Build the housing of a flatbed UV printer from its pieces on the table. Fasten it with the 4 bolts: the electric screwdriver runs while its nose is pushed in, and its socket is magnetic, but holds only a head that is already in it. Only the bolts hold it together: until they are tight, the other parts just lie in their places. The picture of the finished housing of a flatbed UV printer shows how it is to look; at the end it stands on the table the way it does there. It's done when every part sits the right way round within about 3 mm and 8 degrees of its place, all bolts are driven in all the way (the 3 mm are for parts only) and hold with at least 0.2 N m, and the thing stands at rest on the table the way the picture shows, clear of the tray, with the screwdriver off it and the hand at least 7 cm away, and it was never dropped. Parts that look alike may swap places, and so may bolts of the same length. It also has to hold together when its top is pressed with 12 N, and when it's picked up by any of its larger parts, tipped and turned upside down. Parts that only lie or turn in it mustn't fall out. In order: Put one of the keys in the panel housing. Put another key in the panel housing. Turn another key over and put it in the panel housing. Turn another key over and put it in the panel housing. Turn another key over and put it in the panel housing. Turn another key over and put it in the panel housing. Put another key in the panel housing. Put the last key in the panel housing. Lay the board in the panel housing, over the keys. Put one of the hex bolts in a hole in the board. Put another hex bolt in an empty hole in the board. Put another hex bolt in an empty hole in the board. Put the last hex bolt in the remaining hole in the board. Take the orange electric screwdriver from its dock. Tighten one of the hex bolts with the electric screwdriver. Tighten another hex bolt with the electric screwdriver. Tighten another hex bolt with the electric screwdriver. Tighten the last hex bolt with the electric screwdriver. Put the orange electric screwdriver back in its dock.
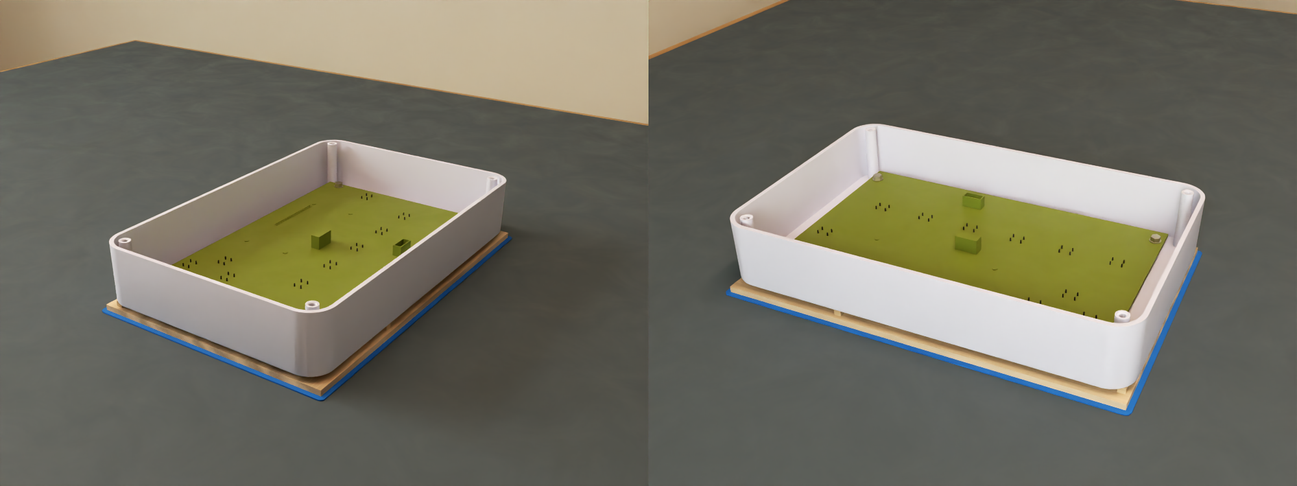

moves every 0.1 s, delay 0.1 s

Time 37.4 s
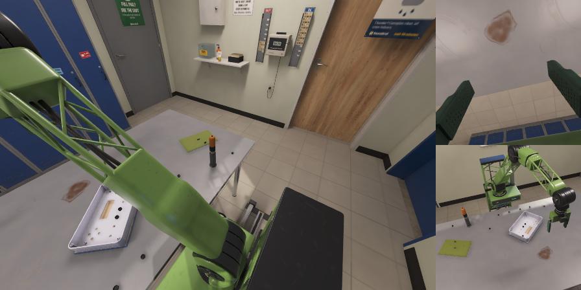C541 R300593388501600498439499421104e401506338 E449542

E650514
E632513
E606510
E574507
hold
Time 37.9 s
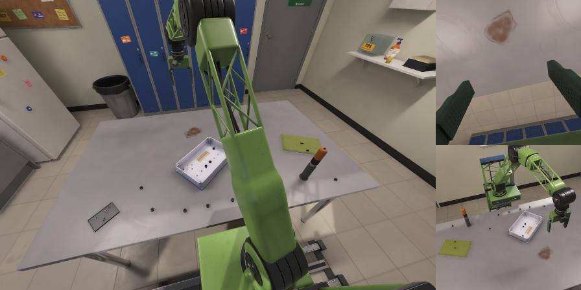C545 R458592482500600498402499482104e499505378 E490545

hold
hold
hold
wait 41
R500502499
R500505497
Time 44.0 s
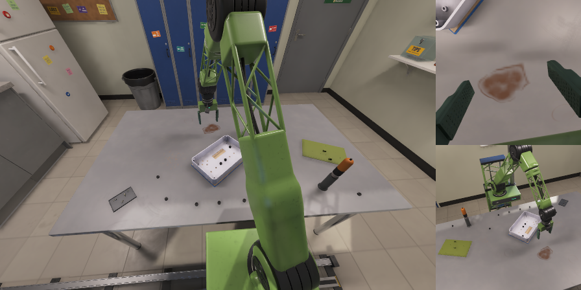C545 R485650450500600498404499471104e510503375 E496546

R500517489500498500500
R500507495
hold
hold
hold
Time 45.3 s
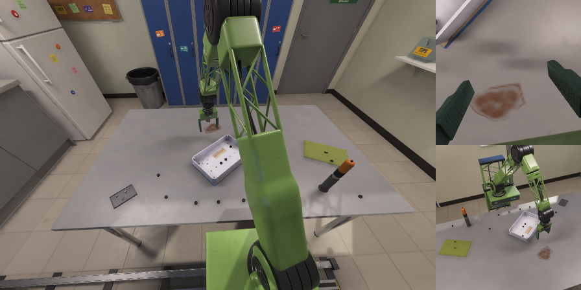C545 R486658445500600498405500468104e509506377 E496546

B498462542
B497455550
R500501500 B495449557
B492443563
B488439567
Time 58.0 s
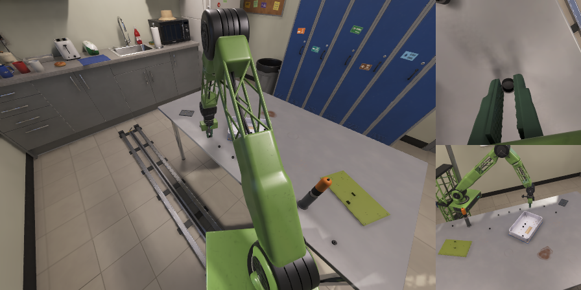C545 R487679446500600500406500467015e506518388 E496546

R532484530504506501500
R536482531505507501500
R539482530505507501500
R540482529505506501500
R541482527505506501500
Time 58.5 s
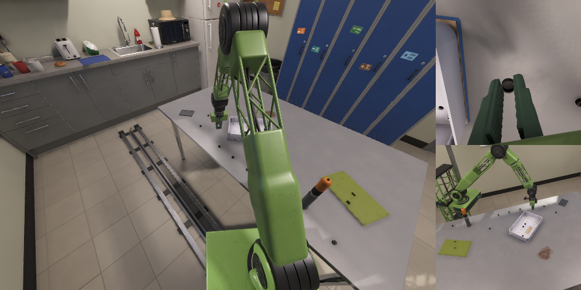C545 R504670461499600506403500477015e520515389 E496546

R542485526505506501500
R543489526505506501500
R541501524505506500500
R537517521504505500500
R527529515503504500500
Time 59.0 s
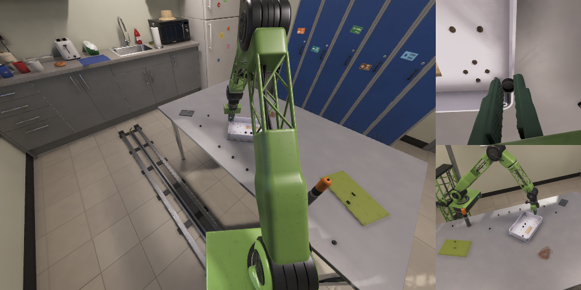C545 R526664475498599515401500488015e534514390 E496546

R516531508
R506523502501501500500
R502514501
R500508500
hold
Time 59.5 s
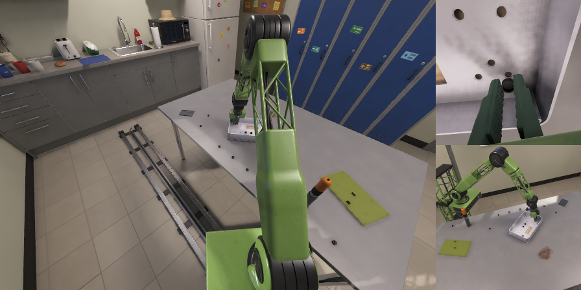C545 R535676479498598518400500492015e539522398 E496546

R499502499
hold
hold
hold
hold
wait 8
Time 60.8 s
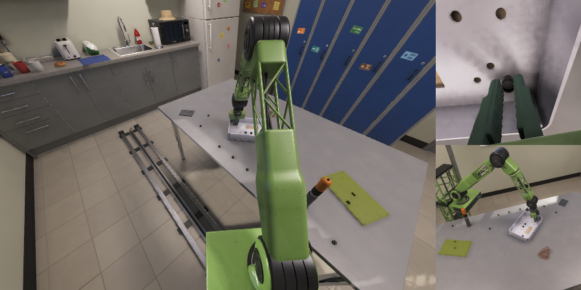C545 R534678479498598518400500492015e539523398 E496546

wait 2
R500501500
R500503500500500499500
R500504500
R500504500
R500502499
R500502499
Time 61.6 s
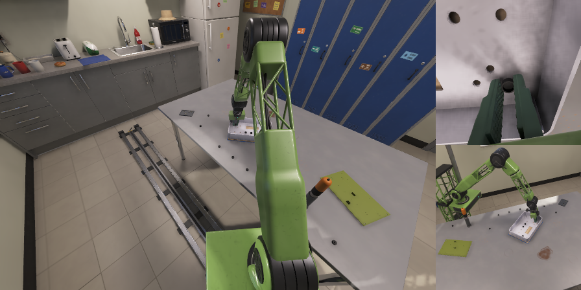C545 R534679479499598518400501492015e539524399 E496546

R500502498
R500502498497500500500
R500501498493500499500
R501502498489500499500
R501503498489500499500
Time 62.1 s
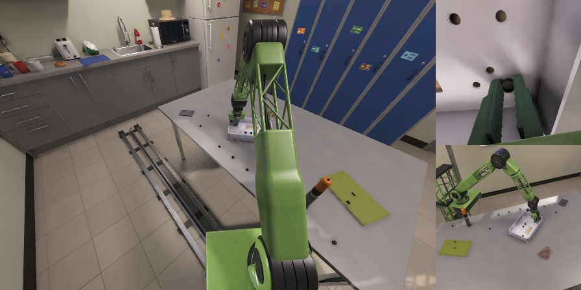C545 R534680478500599512400501492015e538525400 E496546

R501503499491500500500
R500502499493500500500
R500502499495500499500
R500501499497500499500
hold
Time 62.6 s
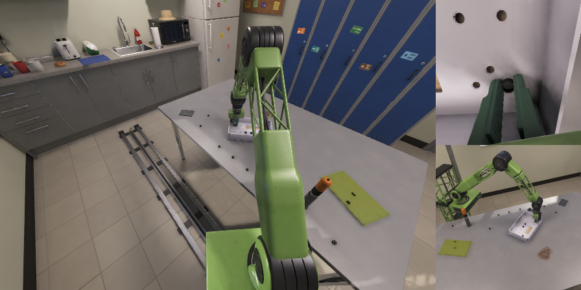C545 R534680478501600498400501492015e538530403 E496546

hold
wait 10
R500501500500500500515
R500501500500500500506
R500502500
hold
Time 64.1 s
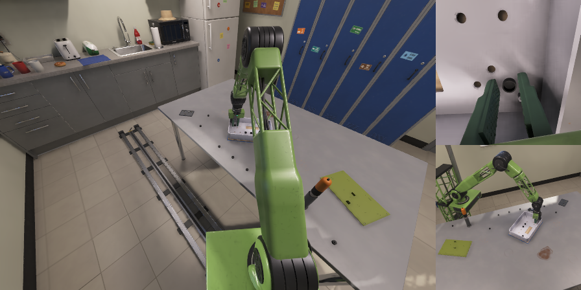C545 R534680478500600498400500492029e538530404 E496546

hold
hold
hold
hold
hold
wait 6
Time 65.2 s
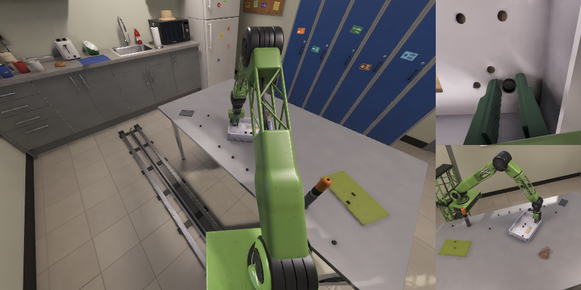C545 R534680478501600498400500492021e538530404 E496546

hold
hold
hold
hold
hold
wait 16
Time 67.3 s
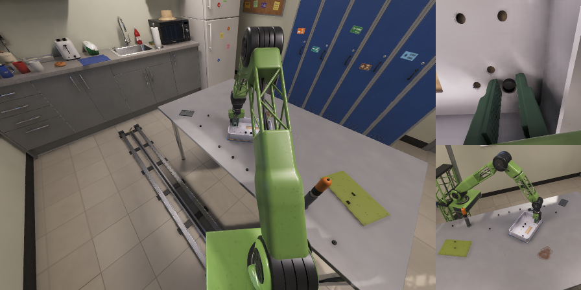C545 R534680478501600498400500492021e538530404 E496546

hold
hold
hold
hold
hold
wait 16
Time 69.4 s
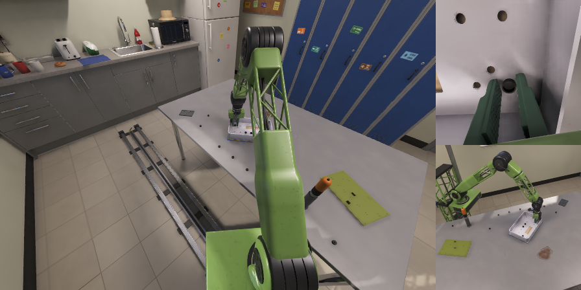C545 R534680478501600498400500492021e538530404 E496546

hold
hold
hold
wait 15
R500500500
R500496500
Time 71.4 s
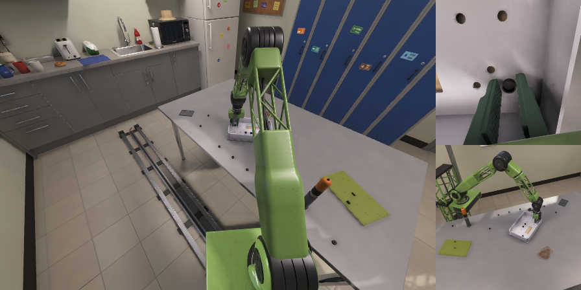C545 R534680478501600498400500492021e538530404 E496546

R499488499
R497472497
R493462491500499500500
R485464481500498500500
R478475471500497500503
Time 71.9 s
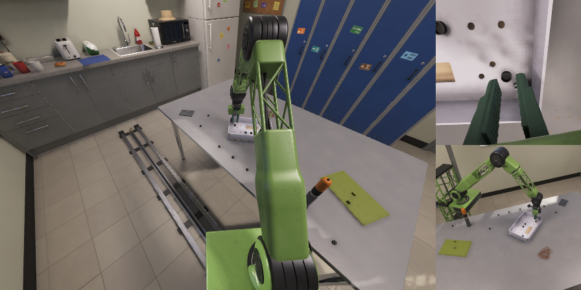C545 R532668475501600498400500491022e538523398 E496546

R473488463500496500500
R472496458500495500500
R472500456500495500500
R474500456500495500500
R477500455499495500500
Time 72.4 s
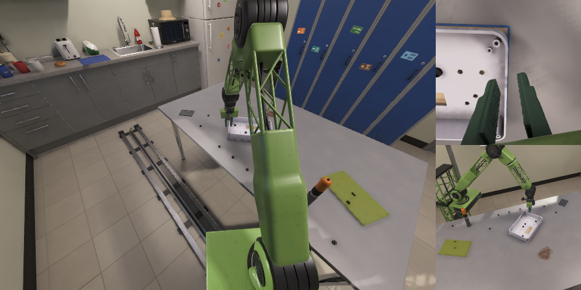C545 R518664454501600499401501483025e529510386 E496546

R478499455499495501500
R478499455500495501500
R478504456500496500500
R481519463500496500500
R486530471
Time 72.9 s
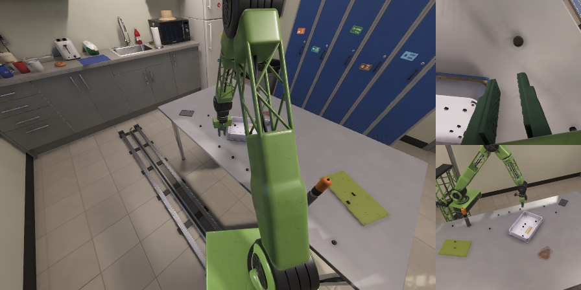C545 R507665431501600499403501475025e520502376 E496546

R492524482499498500500
R495509489
R498501495
hold
hold
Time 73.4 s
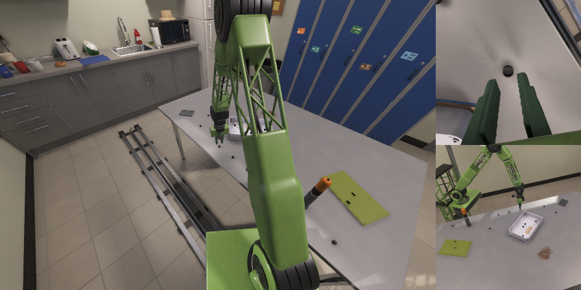C545 R503673423501600499404501472025e515505378 E496546

hold
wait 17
R500502500
R500505500
R501510500
R501514499500500501500
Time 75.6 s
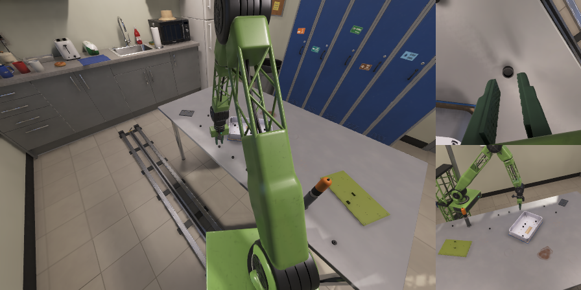C545 R503674424501600499404501472025e515505378 E496546

R500514499
R500510499
R500507499
R500506500
R499506500
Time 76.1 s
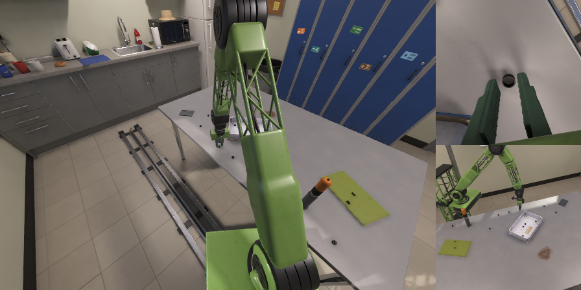C545 R504680423500600499404500472025e514509382 E496546

R499505500
R500504500
hold
hold
R500500500500499500483
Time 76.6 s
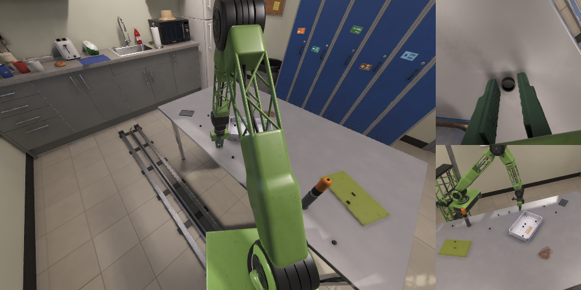C545 R503682423500600499404500472025e514511384 E496546

hold
R500500500500500500500
hold
hold
hold
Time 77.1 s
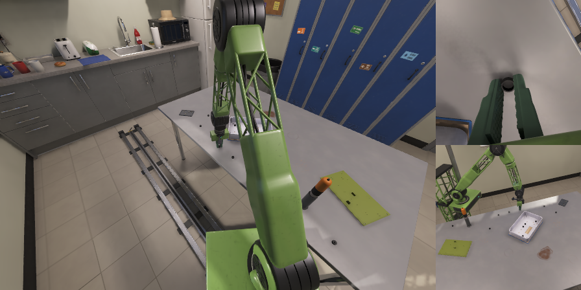C545 R503682423500600499404500472015e514511384 E496546

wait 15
R500499500
R500497501
R503489506501501500500
R509479514502502501500
R515471523503504501500
R520469531504505501500
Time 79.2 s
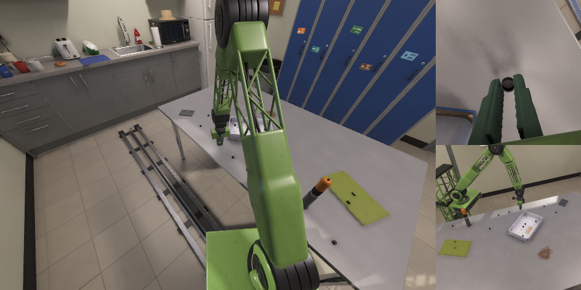C545 R505677426500600500404500473015e516508382 E496546

R524471535505505501500
R527474537506505501500
R529480539506506500500
R532490540506506500500
R533500539506506501500
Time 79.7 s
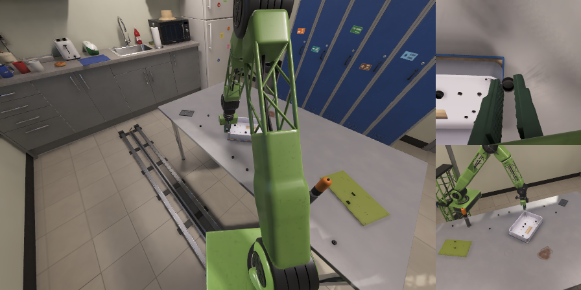C545 R518663444498600509402500482015e528502378 E496546

R532507535506505501500
R524516526505504500500
R515526516
R506530507502501500500
R503525502
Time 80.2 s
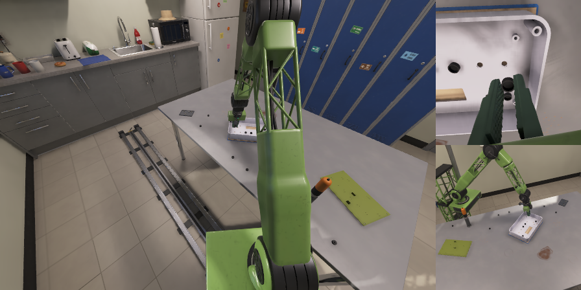C545 R532669460498599517400500490015e537510387 E496546

R501516499
R500510499
R499506499
R499503500
R500501500
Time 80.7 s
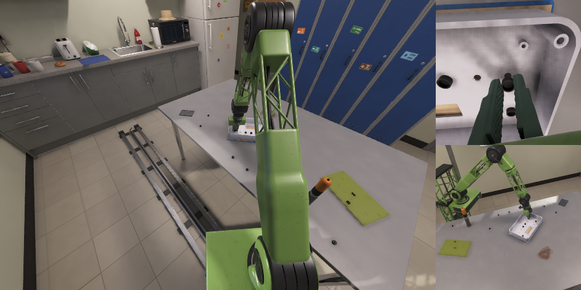C545 R532677460498598518400500491015e537515391 E496546

hold
hold
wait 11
R500502499
R500503499
R500503500
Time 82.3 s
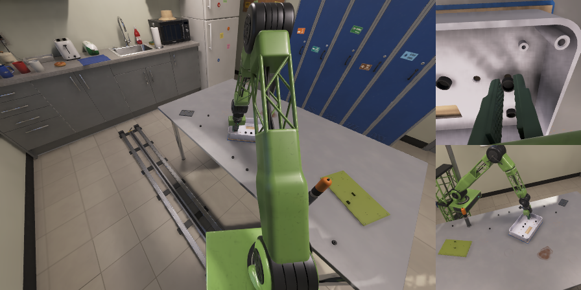C545 R532678460498598518400500491015e537515392 E496546

R500502500
R499502499
R499502498499500499500
R500502497498500499500
R500502497495500500500
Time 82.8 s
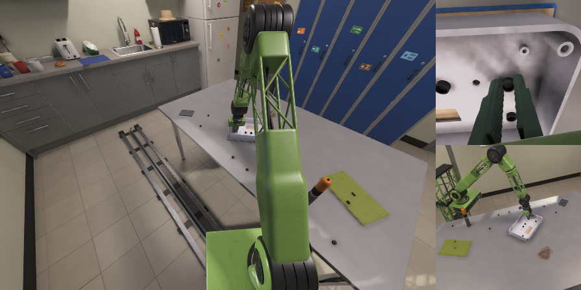C545 R532679460499598518400501491015e537516393 E496546

R500503497491500500500
R501504498489500499500
R501504499489500499500
R501503499491500499500
R500502499493500499500
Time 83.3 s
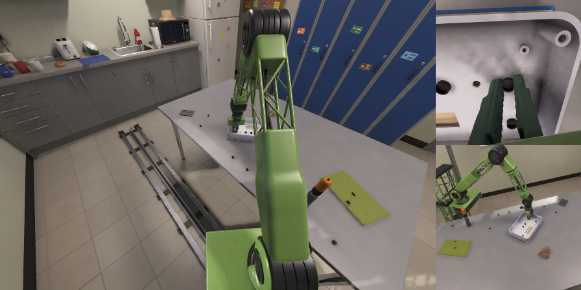C545 R532680459500600504400500491015e537519395 E496546

hold
R500501500498500500500
hold
hold
hold
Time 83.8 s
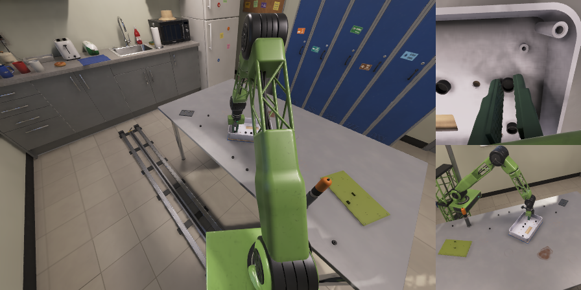C545 R532680459501600496400500491015e536521397 E496546

hold
hold
hold
R500501500
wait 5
R500501500500500500514
R500501500500500500506
hold
hold
hold
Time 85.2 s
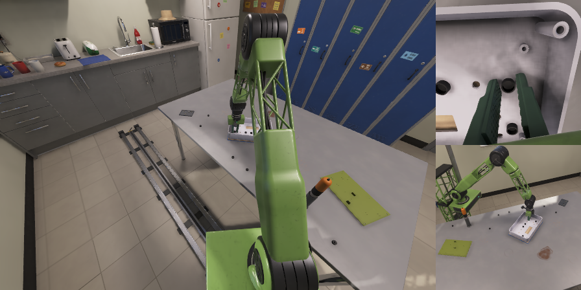C545 R532680459501600497400500491022e536521397 E496546

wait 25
R500497500
R501492500
R498479501
R494463504501499500500
R483462509501498500500
R469476514500496500504
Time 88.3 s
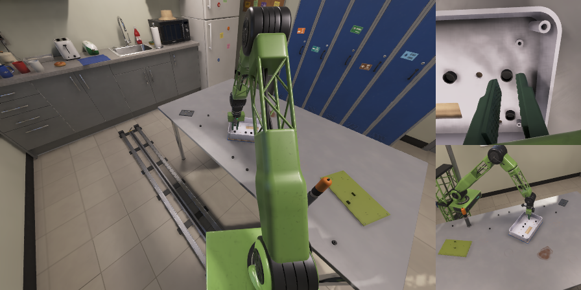C545 R531671460501600497400500490022e536516392 E496546

R458493518499494500500
R454501519500494500500
R452505519501494500500
R449505519501494500500
R448504517500494500500
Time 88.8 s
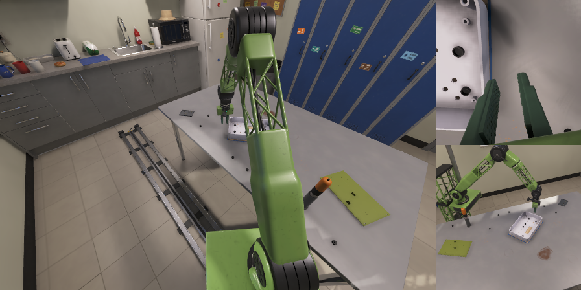C545 R510666469501600498402500481026e523518393 E496546

R449504515500494500500
R448504513501494501500
R447504513501494501500
R451509511501494500500
R457520508501495500500
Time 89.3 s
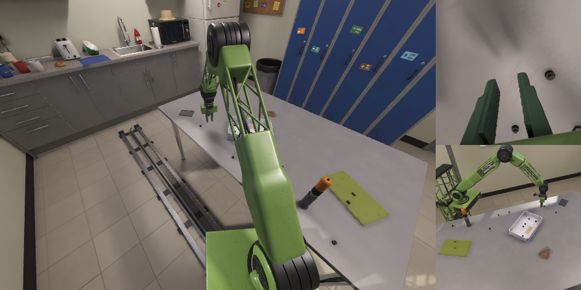C545 R483668477501600498405500470026e506527396 E496546

R469520505500496501500
R481510503
R491501501
R496500500501499500500
R499501500
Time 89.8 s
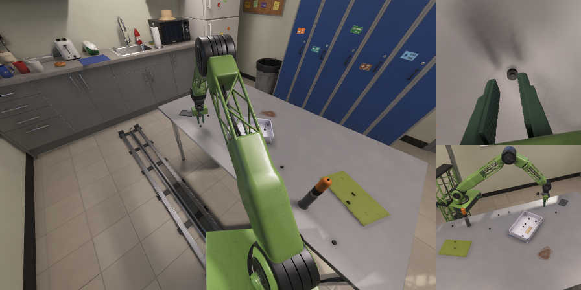C545 R468674480501600498407500464026e497535399 E496546

R500500500500500500500
hold
hold
hold
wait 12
R500502500
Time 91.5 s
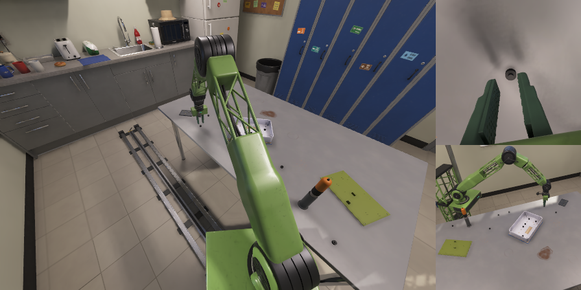C545 R468674479501600499407500464026e497535398 E496546

R499506500
R499511500
R499514500
R499513500
R499510500
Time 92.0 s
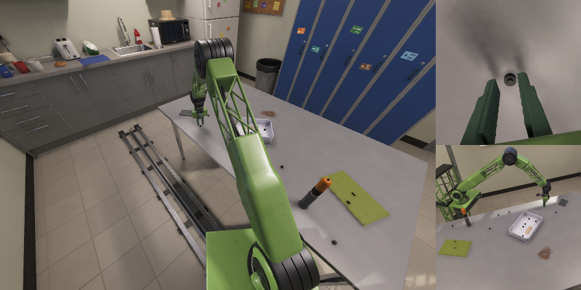C545 R468679479501600499407500464026e496538400 E496546

R499508500
R500507500
R500506499
hold
R500502500
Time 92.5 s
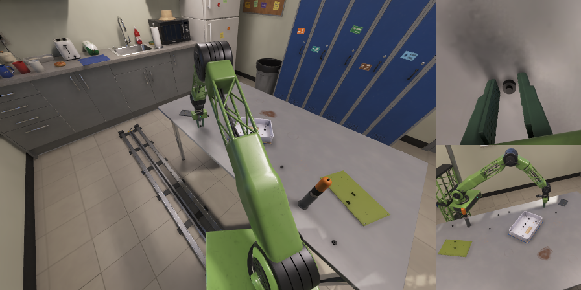C545 R467683479501600499407500464026e495540401 E496546

R500501500500500500482
hold
hold
hold
hold
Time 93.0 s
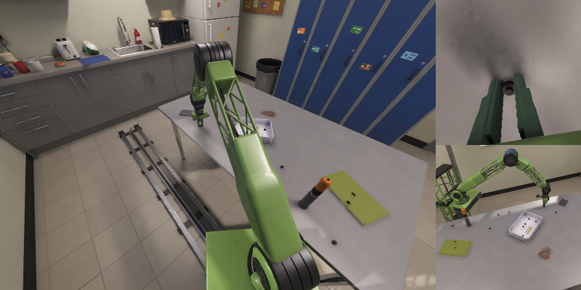C545 R467683479501600499407500464016e495540401 E496546

hold
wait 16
R500497500
R502486499499500500500
R506476496497500499500
R512478491492501497500
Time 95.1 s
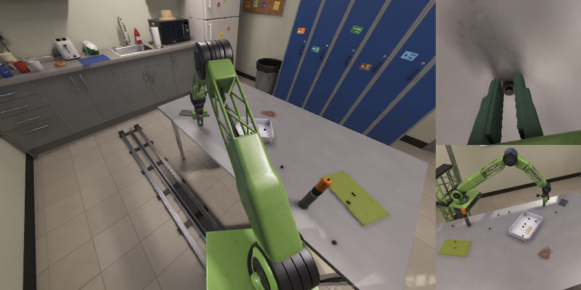C545 R468680479501600498407500464016e496539401 E496546

R516487486487502495500
R520496482484502494500
R522500480482502494500
R523503480481502494500
R523504479481502493500
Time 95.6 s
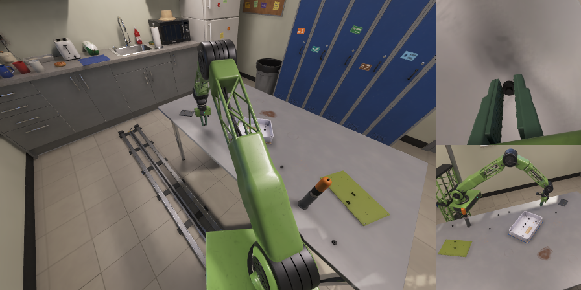C545 R477675471509596473406500467016e499539402 E496546

R522503478481502493500
R521502478481502494500
R522503479481502494500
R522502479481502494500
R520502479481502494500
